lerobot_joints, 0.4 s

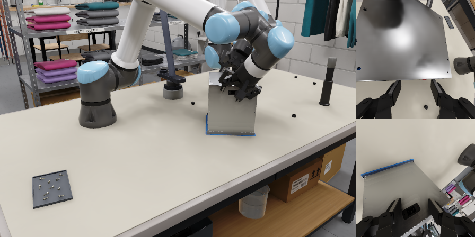R joints 16 28 81 68 75 -118, 486 -98 171, -68 7 -73, -59 -64 49, 60. L joints 18 -11 142 150 54 -10, 330 45 172, 8 -64 -76, -58 -65 49, 61. Camera 1220 -866 521, -74 54 -39, 59 81 0
{"right_j1.pos": 15.5, "right_j2.pos": 28.2, "right_j3.pos": 80.6, "right_j4.pos": 68.5, "right_j5.pos": 75.2, "right_j6.pos": -118.3, "right_grip.pos": 71, "left_j1.pos": 17.8, "left_j2.pos": -11.3, "left_j3.pos": 142.3, "left_j4.pos": 150.2, "left_j5.pos": 54.3, "left_j6.pos": -9.8, "left_grip.pos": 72}

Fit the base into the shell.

{"right_j1.pos": 15.7, "right_j2.pos": 28.2, "right_j3.pos": 81.2, "right_j4.pos": 68.5, "right_j5.pos": 74.5, "right_j6.pos": -118.7, "right_grip.pos": 68, "left_j1.pos": 17.9, "left_j2.pos": -10.5, "left_j3.pos": 142.2, "left_j4.pos": 152.0, "left_j5.pos": 54.0, "left_j6.pos": -9.7, "left_grip.pos": 69}
